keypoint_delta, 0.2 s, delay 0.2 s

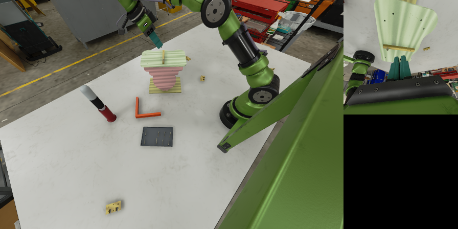R -61 284 547, 49 86 13, -39 8 92, 6. Camera 1291, 0 86 51, 100 0 0

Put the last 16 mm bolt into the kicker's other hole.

R495537529516487515523482509
